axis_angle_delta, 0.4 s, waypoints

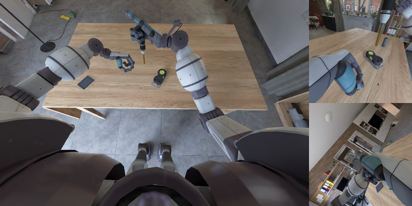R 557 156 1159, -57 82 4, 82 57 0, 0, tips 85 116 98, 32 46 78, 7 44 72. L 605 211 871, -42 -40 -82, -75 66 6, 0, tips 24 -49 133, 28 -65 135, 9 -55 83. Base. Camera 112 3 1501, 36 2 -93, 6 -100 0

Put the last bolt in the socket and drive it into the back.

right position: 0.0 0.0 0.0; rotation: -0.78 -0.63 -0.03 0.4; thumb: -0.2 0.2 0.0; index: 0.0 0.2 -0.3; middle: 0.0 0.4 -0.3
left position: 0.1 -3.3 1.1; rotation: -0.64 0.77 0.00 17.5; thumb: 0.1 -0.2 -0.1; index: 0.0 0.2 -0.1; middle: 0.0 0.0 0.0
